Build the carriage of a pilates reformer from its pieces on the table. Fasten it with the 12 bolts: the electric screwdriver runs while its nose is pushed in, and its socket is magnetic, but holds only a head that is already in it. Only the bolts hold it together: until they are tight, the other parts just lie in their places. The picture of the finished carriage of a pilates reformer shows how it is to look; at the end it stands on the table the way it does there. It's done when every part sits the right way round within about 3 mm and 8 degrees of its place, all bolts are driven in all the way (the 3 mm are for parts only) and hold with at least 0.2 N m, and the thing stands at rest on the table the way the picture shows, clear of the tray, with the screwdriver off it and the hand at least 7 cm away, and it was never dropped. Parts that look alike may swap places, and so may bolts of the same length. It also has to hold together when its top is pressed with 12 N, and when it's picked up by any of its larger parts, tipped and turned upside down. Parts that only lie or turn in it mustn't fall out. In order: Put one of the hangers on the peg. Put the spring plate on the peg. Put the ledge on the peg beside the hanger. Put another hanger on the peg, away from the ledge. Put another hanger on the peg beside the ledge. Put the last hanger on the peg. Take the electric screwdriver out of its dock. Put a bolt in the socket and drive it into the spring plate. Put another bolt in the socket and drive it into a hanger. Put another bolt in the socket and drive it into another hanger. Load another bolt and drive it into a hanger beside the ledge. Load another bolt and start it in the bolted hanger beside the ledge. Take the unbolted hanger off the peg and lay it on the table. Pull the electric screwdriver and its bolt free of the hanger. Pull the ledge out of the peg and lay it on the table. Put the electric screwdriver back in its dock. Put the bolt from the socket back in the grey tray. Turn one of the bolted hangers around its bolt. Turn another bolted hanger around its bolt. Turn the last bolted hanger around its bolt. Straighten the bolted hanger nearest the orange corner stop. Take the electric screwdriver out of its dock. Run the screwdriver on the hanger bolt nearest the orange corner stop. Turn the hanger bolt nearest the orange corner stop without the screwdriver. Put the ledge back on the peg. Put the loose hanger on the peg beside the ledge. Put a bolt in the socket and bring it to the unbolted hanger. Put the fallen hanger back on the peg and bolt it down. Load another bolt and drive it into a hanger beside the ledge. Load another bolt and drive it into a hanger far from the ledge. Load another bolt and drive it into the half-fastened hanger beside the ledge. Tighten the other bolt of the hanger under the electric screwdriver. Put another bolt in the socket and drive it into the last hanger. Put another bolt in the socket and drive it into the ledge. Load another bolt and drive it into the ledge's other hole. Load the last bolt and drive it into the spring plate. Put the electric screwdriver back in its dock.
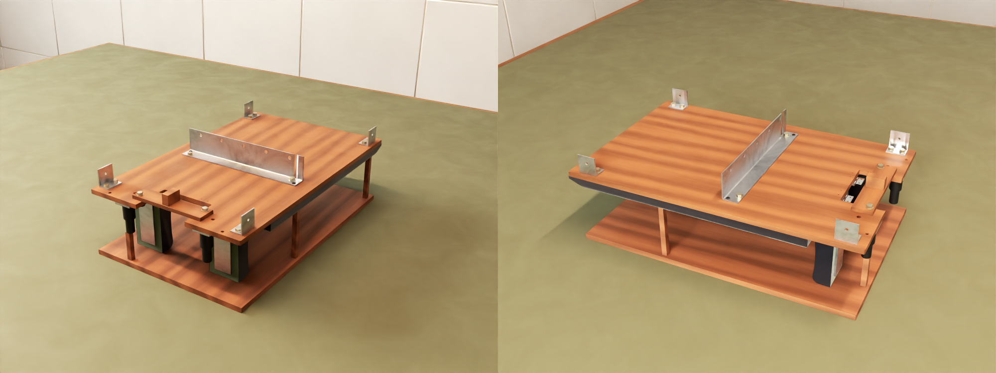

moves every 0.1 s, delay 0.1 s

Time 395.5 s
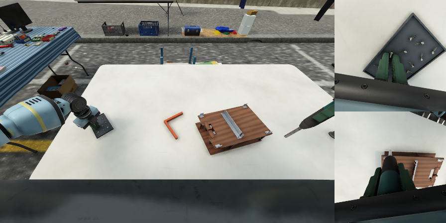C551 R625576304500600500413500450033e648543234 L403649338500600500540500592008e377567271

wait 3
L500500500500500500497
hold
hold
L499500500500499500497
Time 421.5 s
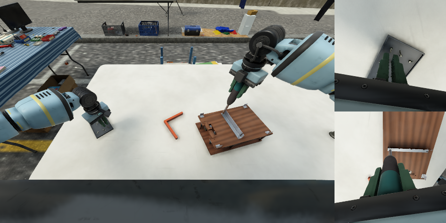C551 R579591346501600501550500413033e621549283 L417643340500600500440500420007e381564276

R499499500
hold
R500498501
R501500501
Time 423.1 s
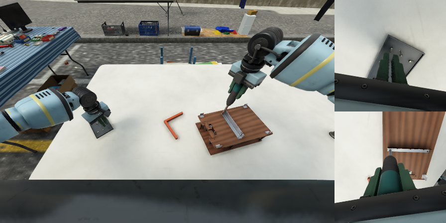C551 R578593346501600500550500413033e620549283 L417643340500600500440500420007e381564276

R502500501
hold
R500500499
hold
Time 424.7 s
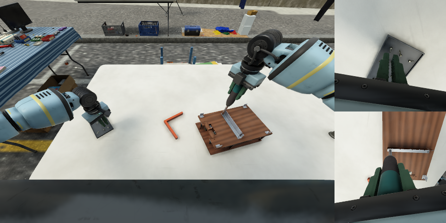C551 R579594346501600501550500413033e621553283 L417643340500600500440500420007e381565276

R500504500
R500505500
hold
R500505500
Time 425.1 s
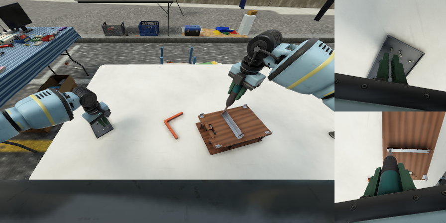C551 R578594346501600501549500413033e621553283 L417643340500600500440500420007e381565276

hold
R500506500499501500500
hold
hold
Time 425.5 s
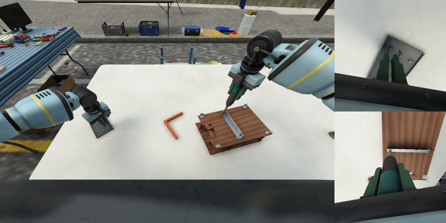C551 R578594346501600500548500412033e620553283 L417643340500600500440500420007e381565276

R500505500
hold
hold
R500505500
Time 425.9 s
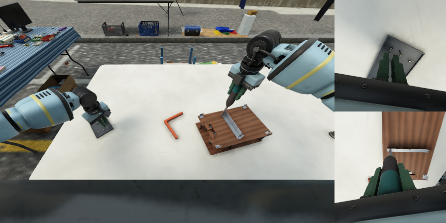C551 R578595346501600500548500412033e620553283 L417643340500600500440500420007e381564276

R500505500500501500500
R500505500
hold
R500505500
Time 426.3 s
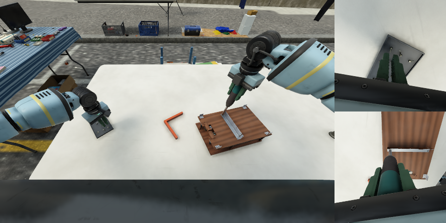C551 R578595346501600500547500412033e620553283 L417643340500600500440500420007e381564276

hold
R500505501
hold
R500505500500501500500
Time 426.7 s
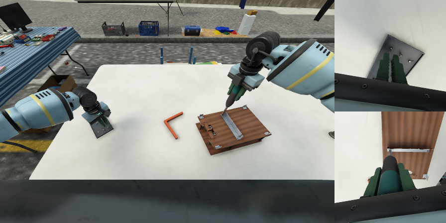C551 R578595346501600500547499412033e620553283 L417643340500600500440500420007e381564276

hold
R500502500
R500499501
hold
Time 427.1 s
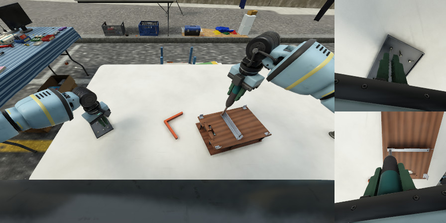C551 R578595346501600500547499411033e620553283 L417643340500600500440500420007e381565276

R500500500
hold
hold
hold
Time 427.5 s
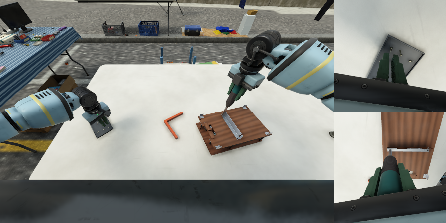C551 R579595345501600500547500411033e620553283 L417643340500600500440500420007e381564276

hold
Re498509500
hold
R500500501
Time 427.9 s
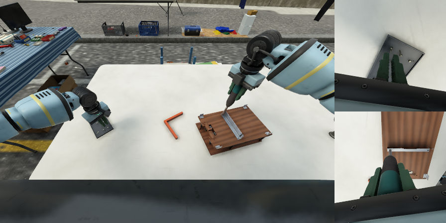C551 R578595346501600500547499411033e620555283 L417643340500600500440500420007e381565276

R500497501
R500497500
R500498500
hold
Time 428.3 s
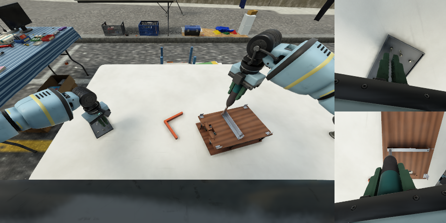C551 R578594345501600500547499411033e620555283 L417643340500600500440500420007e381564276

hold
hold
R500500500
hold
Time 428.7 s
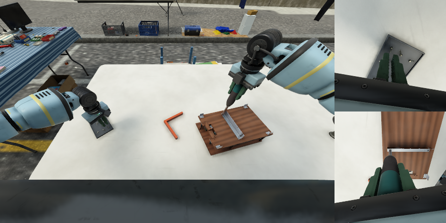C551 R578594345501600500547499411033e620555283 L417643340500600500440500420007e381564276

hold
hold
hold
hold
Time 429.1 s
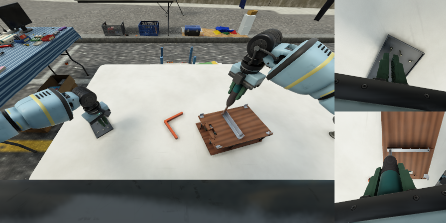C551 R578594345501600500547499411033e620555283 L417643340500600500440500420007e381564276

hold
hold
hold
R500500501
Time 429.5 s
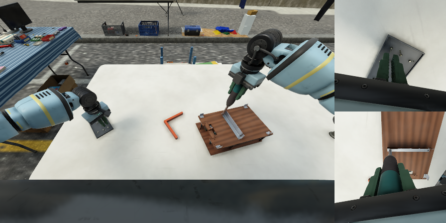C551 R579594345501600500547499411033e620555283 L417643340500600500440500420007e381564276

hold
R499499500501501500500
hold
hold
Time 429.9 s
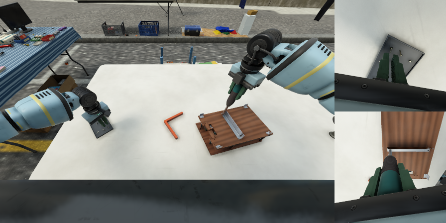C551 R578594345501600500546499411033e620555283 L417643340500600500440500420007e381564276

hold
R499502501
R499507501
hold
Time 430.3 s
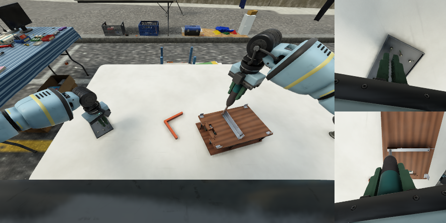C551 R578594345501600500546499411033e619555283 L416643340500600500440500420007e381564276

R500501501500501501500
R500497501
R500498500
hold
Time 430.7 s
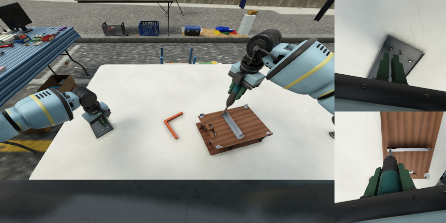C551 R578594345501600499545499411033e619555283 L417643340500600500440500420007e381564276

hold
hold
hold
hold
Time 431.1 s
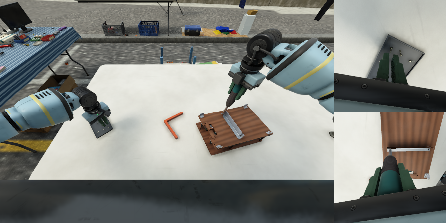C551 R578594345501600500545499411033e619555283 L417643340500600500440500420007e381564276

hold
hold
hold
R499502500
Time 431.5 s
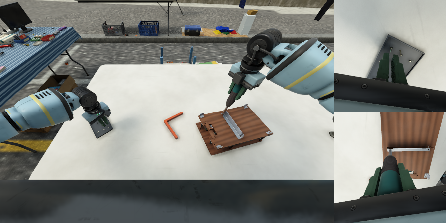C551 R578594345501600500545499411033e619555283 L417643340500600500440500420007e381564276

R499506500
R499507500501501500500
R500501500
R500497501
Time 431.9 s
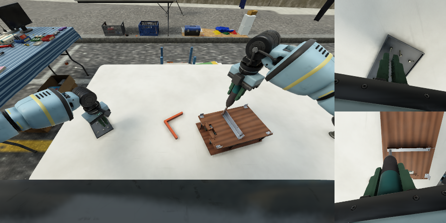C551 R578594345502600500544499410033e619555283 L416643340500600500440500420007e381565276

R500498501
hold
hold
hold
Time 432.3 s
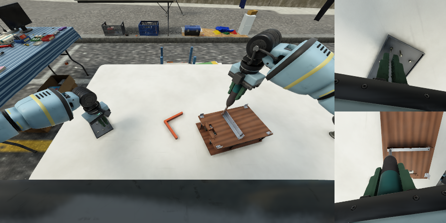C551 R578594345502600500544499410033e619555283 L417643339500600500440500420007e381564276

hold
hold
hold
hold
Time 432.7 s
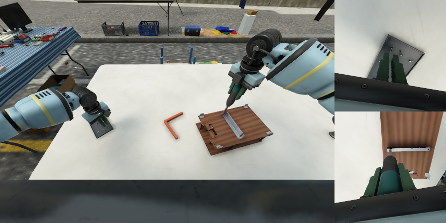C551 R578594345502600500544499410033e619555283 L417643340500600500440500420007e381564276

R500499500
R500501500500501501500
R500505500
R499508499
R499502499
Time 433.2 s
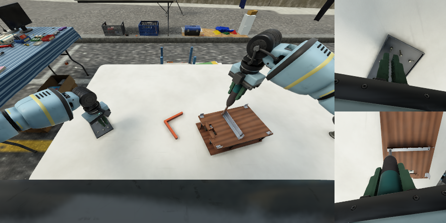C551 R578594345501600500543499410033e620555283 L416643340500600500440500420007e381564276

R500497500
R500497500
hold
hold
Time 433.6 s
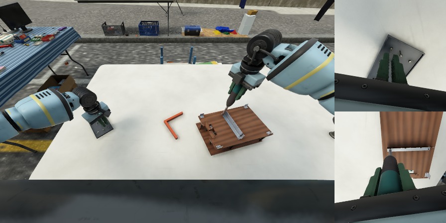C551 R578594345501600500543499410033e620555283 L417643340500600500440500420007e381564276

hold
hold
hold
hold
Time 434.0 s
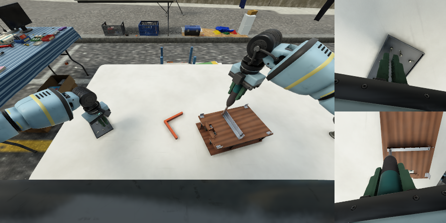C551 R578594345501600500543500410033e620555283 L417643340500600500440500420007e381564276

hold
R499499500
R499501500500501501500
R499505500
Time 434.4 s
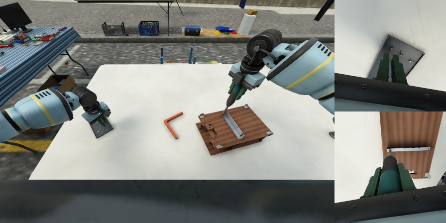C551 R578594345501600500542500409033e620555283 L416643340500600500440500420007e381564276

R499508500
R499503500
R500497500
R500497500
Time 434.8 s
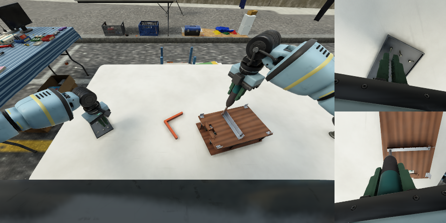C551 R578594345501600500542500409033e620555283 L417643340500600500440500420007e381565276

R500499500500501501500
R499499500
hold
hold
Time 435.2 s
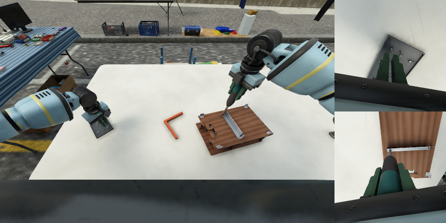C551 R578594345501600500542500409033e620555283 L417643340500600500440500420007e381564276

hold
hold
hold
hold
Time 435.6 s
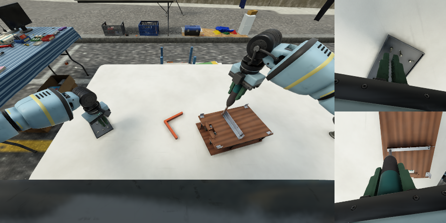C551 R578594345501600500542500409033e620555283 L416643340500600500440500420007e381564276

R500500500
R500504500
R499508499
R499504500
R500497500
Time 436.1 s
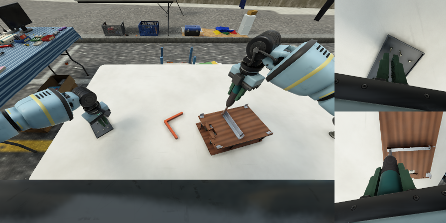C551 R578595345501600500542500409033e620555283 L417643340500600500440500420007e381564276

R500497500
R500499500500501501500
hold
R499499500
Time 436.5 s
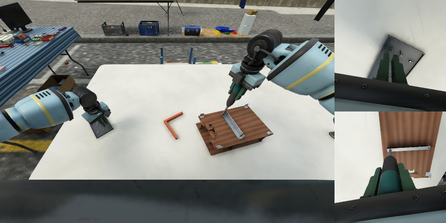C551 R578594345501600500541500409033e620555282 L417643339500600500440500420007e381564276

hold
hold
hold
hold
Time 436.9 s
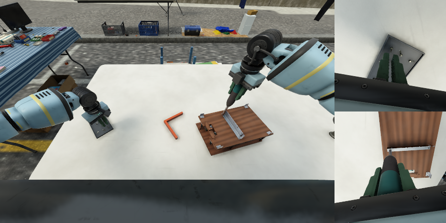C551 R578594345501600500541500409033e620555282 L417643340500600500440500420007e381564276

hold
hold
R500503500
R500508500
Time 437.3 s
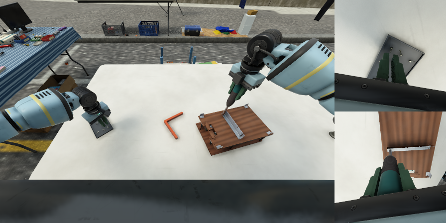C551 R578594345501600500541500409033e620555282 L416643340500600500440500420007e381564276

R500505500
R500498500500501500500
R500497501
hold
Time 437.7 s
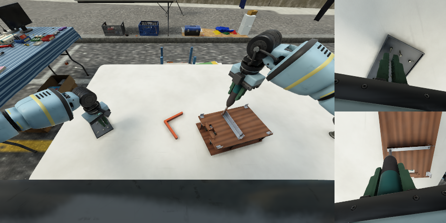C551 R578594345501600500540499408033e620555283 L417643340500600500440500420007e381565276

R500499500
hold
hold
hold
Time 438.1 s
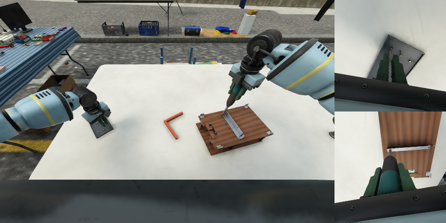C551 R578594345501600500540500408033e620555283 L417643340500600500440500420007e381564276

hold
hold
hold
R499500500
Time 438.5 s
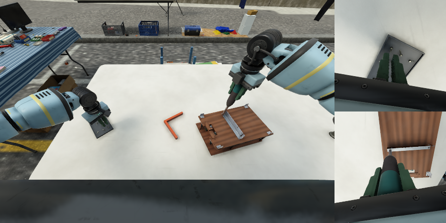C551 R579594345501600500540500408033e620555283 L417643340500600500440500420007e381564276

R499504500
R499508500500501501500
R499505500
R499498500
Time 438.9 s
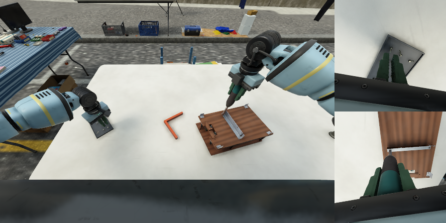C551 R578594345501600500540500408033e620555283 L417643340500600500440500420007e381564276

R500500501500500500500
hold
hold
hold
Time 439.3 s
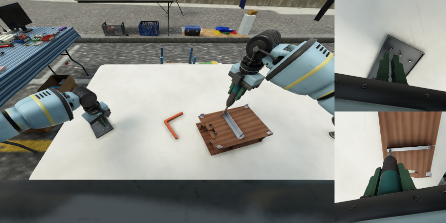C551 R578594345502600500540499408033e619555283 L417643340500600500440500420007e381564276

hold
hold
R500500500
R500497499
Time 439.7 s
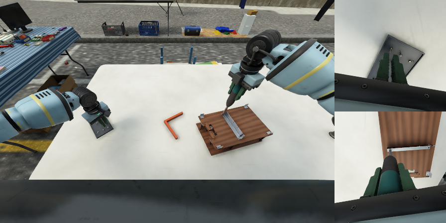C551 R578594345502600500540499408033e619555283 L417643340500600500440500420007e381564276

R500495499
hold
hold
hold
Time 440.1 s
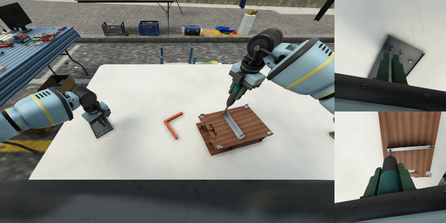C551 R578593345501600500540500408033e620555282 L416643339500600500440500420007e380564275

hold
hold
hold
hold
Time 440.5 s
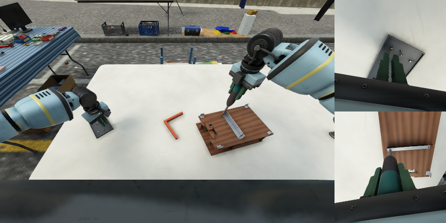C551 R578593345501600500540500408033e620555283 L417643340500600500440500420007e381564276

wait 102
L500501500
L500503500500499500500
L499504500
L499505500500499500500
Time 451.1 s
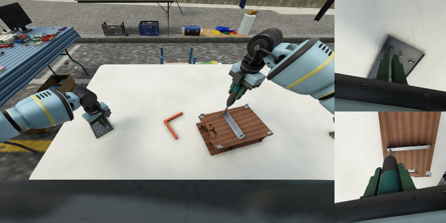C551 R578593345501600500540500408033e620555283 L416644340500600500441500420007e381565276

L500506499500499500500
L500506499500499500500
L500506500500499500500
L500505500
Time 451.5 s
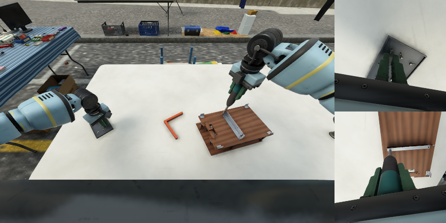C551 R578593345501600500540500408033e620555283 L416646340500600500442500419007e381566276

L500505500
L500504500
L500503500
hold
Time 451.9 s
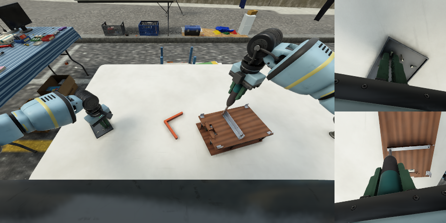C551 R578593345501600500540500408033e620555283 L416648340500600500442500419007e382567276

L500501499
L500501499
L500501500
L500501500
